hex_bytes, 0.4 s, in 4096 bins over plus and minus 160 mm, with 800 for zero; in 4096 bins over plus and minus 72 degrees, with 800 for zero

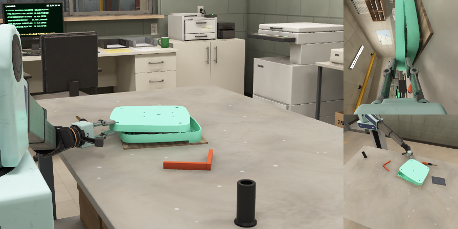R -204 413 1552, 67 1 74, -1 100 0, 22. Base. Camera 473, 0 23 97, 100 1 0

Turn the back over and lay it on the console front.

81678480C7E37FD803CF0800800800
